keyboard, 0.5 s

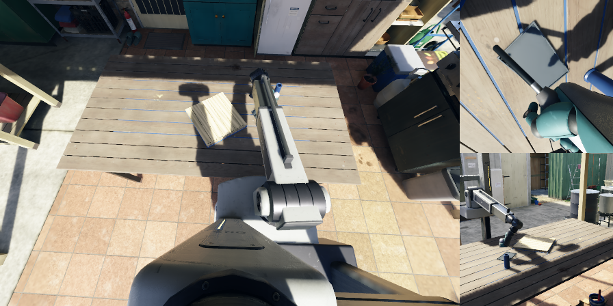R 284 781 592, 64 31 -70, 15 84 52, 0, tips 36 65 102, 18 32 74, 5 29 74, -8 26 68, -20 28 68. Base. Camera 884, 0 93 36, 100 0 0

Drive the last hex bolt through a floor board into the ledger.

> a3 f10 w54 k6 q19
